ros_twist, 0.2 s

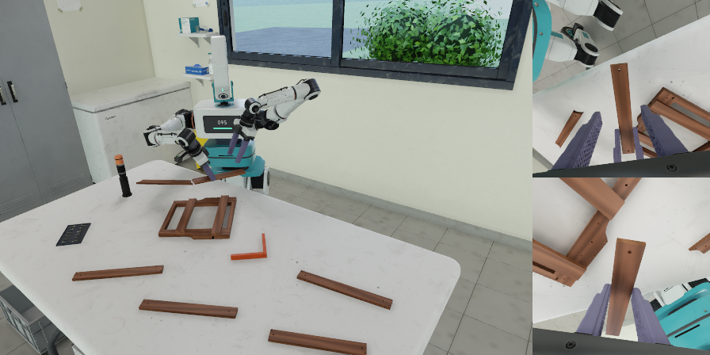R 433 -1 115, -41 20 -89, -75 -62 21, 35. L 363 102 186, 7 -39 -92, 73 65 -22, 66. Base. Camera 1988 509 875, -89 -14 -44, -14 99 -4

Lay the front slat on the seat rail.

right_twist: {linear: {x: -0.020, y: 0.021, z: -0.005}, angular: {x: 0.03, y: 0.06, z: 0.15}}
right_gripper: {position: 0.020}
left_twist: {linear: {x: 0.000, y: 0.000, z: 0.000}, angular: {x: 0.00, y: 0.00, z: 0.00}}
left_gripper: {position: 0.066}
cmd_vel: {linear: {x: 0.000, y: 0.000}, angular: {z: 0.00}}
